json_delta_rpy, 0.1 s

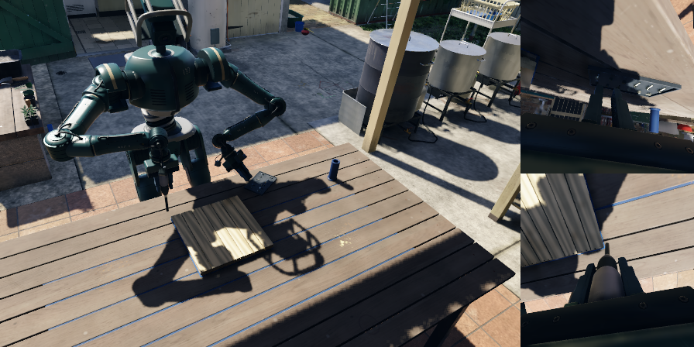R 385 -163 197, 1 0 -100, -8 -100 0, 34. L 319 244 41, 68 34 -65, -45 89 0, 14. Base. Camera 1442 -494 1104, -64 46 -61, 54 84 6

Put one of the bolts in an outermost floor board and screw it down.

{"right": {"grip": 0.22}, "left": {"position": {"x": 4.2, "y": 3.2, "z": -4.3}, "rotation": {"roll": 0.0, "pitch": -0.1, "yaw": -0.2}, "grip": 0.22}}
